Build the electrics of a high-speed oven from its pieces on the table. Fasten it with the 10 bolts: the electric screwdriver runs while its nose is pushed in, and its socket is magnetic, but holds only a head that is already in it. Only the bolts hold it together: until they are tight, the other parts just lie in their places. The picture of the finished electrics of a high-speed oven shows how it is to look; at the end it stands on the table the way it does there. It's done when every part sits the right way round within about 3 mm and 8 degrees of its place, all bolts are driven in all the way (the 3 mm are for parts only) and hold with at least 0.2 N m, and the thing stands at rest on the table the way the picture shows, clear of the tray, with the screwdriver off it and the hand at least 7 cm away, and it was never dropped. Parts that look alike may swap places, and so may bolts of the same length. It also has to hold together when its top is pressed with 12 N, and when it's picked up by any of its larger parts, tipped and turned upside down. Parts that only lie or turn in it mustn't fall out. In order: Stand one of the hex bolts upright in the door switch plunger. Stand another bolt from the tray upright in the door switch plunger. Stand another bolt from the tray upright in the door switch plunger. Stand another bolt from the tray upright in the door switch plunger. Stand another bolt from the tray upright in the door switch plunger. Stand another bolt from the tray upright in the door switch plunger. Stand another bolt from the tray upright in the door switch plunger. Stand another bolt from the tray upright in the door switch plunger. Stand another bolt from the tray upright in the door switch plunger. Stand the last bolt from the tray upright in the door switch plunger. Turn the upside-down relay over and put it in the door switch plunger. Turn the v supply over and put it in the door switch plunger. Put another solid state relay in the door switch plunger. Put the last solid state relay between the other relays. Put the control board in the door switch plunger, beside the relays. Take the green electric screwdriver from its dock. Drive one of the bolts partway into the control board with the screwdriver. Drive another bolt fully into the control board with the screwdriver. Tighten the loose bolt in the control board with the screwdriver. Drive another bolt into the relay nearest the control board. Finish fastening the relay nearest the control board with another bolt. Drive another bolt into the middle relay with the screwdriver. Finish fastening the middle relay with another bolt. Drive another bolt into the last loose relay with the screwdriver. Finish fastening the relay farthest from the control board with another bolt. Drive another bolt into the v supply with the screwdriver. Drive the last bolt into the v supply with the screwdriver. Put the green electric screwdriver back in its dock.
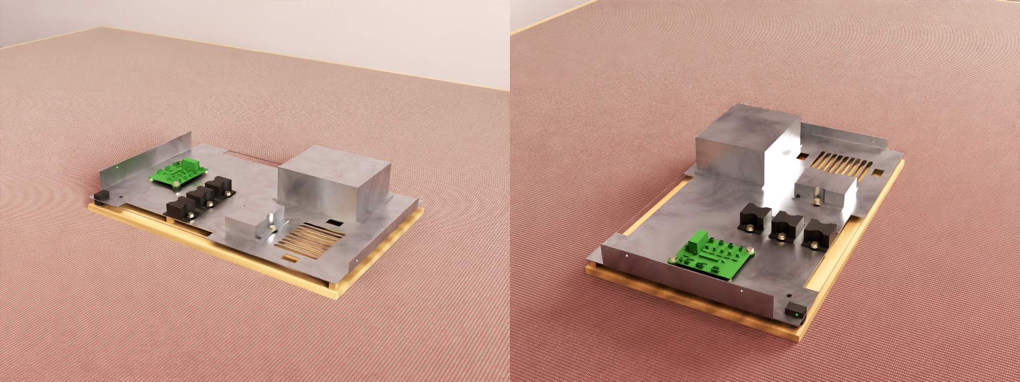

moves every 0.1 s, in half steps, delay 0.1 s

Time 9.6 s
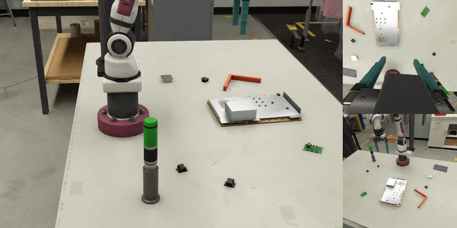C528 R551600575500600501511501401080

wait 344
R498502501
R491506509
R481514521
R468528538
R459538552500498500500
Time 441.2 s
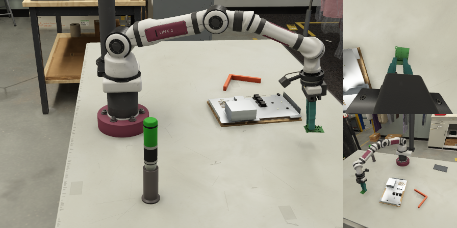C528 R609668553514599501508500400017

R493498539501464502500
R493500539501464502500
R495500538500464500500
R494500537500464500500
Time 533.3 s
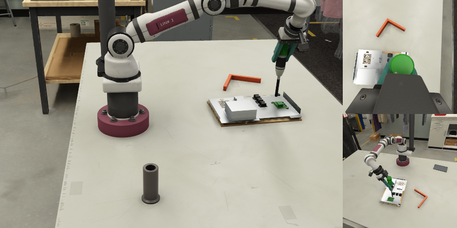C528 R598639616495586550600500509033

R538498468500532500500
R532508475500526500500
R522514482500518500500
R513512489499510498500
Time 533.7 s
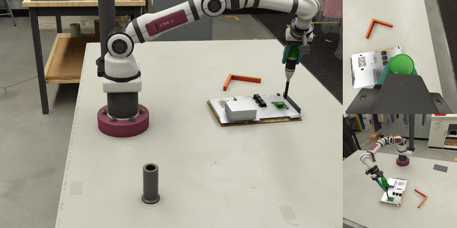C528 R605640610505586550599501489033

R504508496
hold
hold
hold
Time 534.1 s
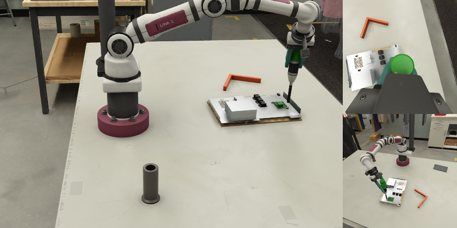C528 R606642609507587549599500486033

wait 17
R499502498
R499510498
R501514497
R501514497
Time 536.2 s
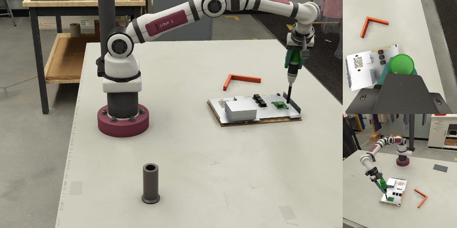C528 R606643609507587550599500486033

R504510498
R505506497
R501502497
R495500498
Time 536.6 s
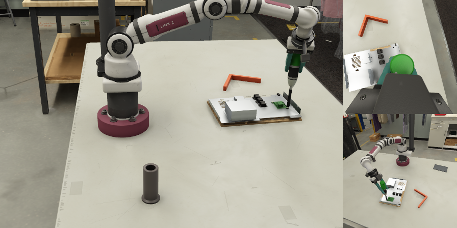C528 R607646608507587550599500486033

R496502500
R503502505
R501502506
R495502503
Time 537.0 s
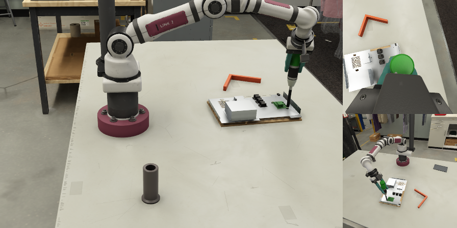C528 R607646609507587549599500486033

R497502499502510499500
R504502496501524502500
R509500496501534502500
R505502497500538500500
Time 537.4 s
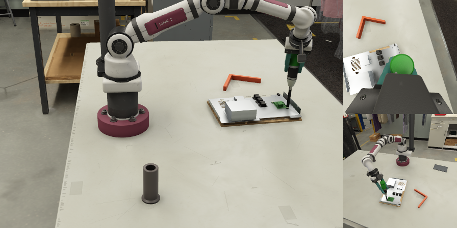C528 R607646608514586549596501470033

R504502500498540501500
R504500500498540501500
R505502497500538500500
R505500497500538500500
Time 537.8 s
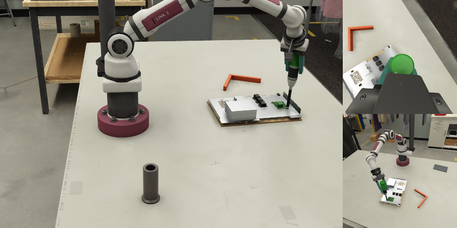C528 R608646608527586542584500446033

R505500497498538501500
R504502498500538500500
R503502496500538500500
R503502496500538500500
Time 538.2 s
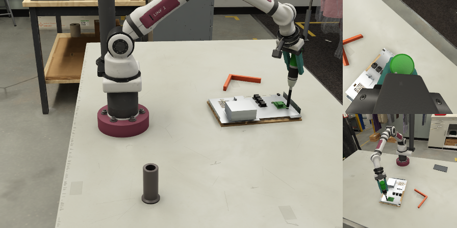C528 R609646607538587533565501424033

R503500496500538500500
R503500496500540500500
R503500496500540500500
R500500496501538502500
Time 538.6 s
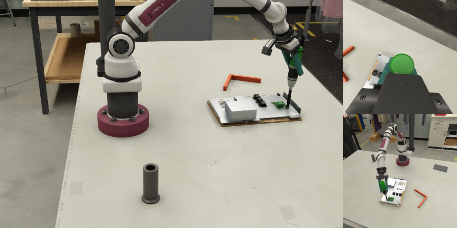C528 R609646606546587520540500408033

R501500497501530502500
hold
hold
hold
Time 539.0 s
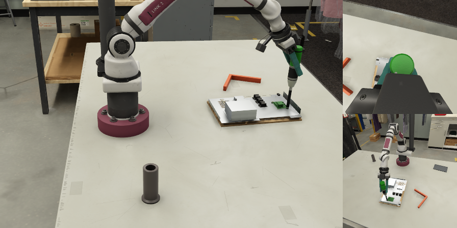C528 R610646606548587512524500403033

hold
hold
hold
hold
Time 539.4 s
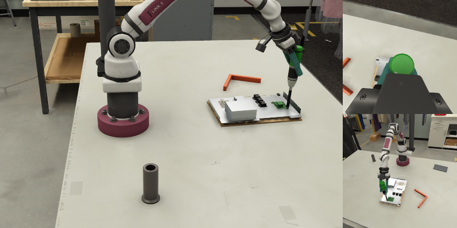C528 R610646606548587512524500403033

hold
hold
hold
hold
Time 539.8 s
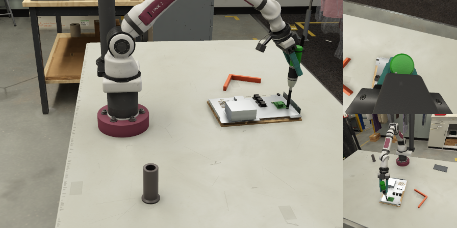C528 R610646606548587512524500403033

hold
hold
hold
hold
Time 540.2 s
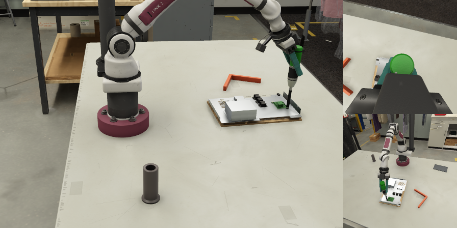C528 R610646606548587512524500403033

hold
hold
hold
hold
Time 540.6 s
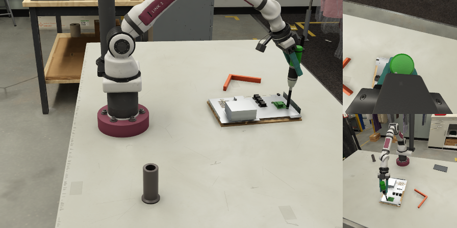C528 R610646606548587512524500403033

hold
R500502500
hold
R500504500
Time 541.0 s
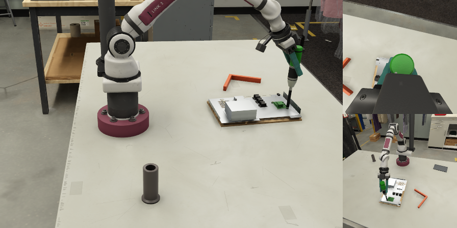C528 R610646606548587512524500403033

R500506500
R498508501
R498508501
R501506502
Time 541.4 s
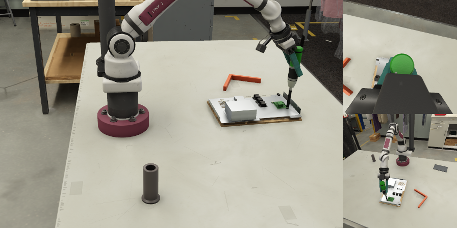C528 R610647606548587512524500403033

hold
R500508500
hold
hold
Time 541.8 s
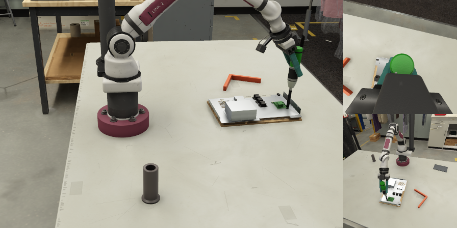C528 R610647606548587512524500403033

R500508500500502500500
hold
hold
hold
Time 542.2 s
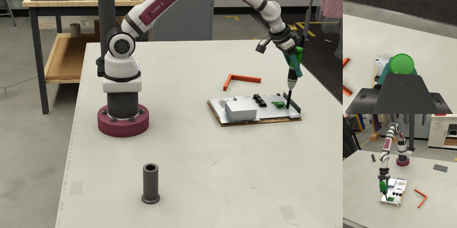C528 R610647606548587512523500403033

hold
hold
hold
hold
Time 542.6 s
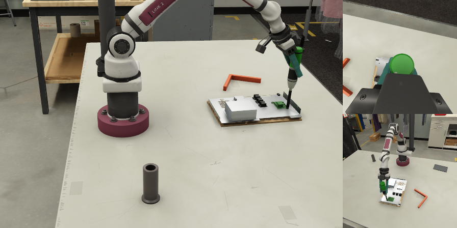C528 R610647606548587512523500403033

hold
R500508500
hold
hold
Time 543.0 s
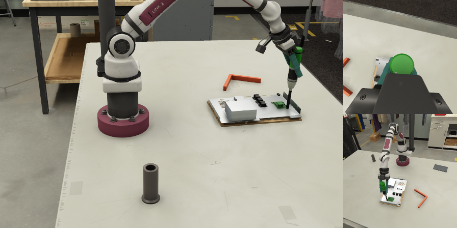C528 R610648606548587512524500403033

hold
hold
hold
hold
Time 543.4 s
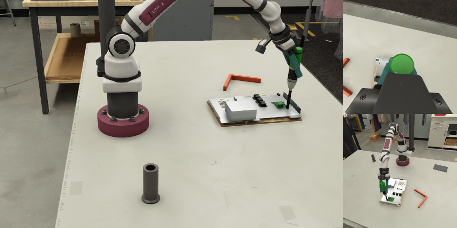C528 R610648606548587512523500403033

hold
R500504500
R500500500
R502494499
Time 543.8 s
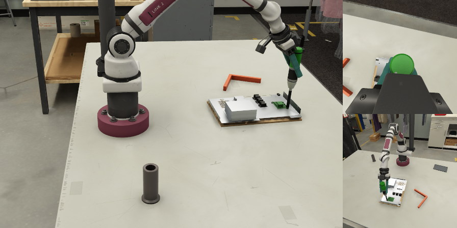C528 R610647606548587512523500403033

R502488499
R500482500
R500472500
R500474500
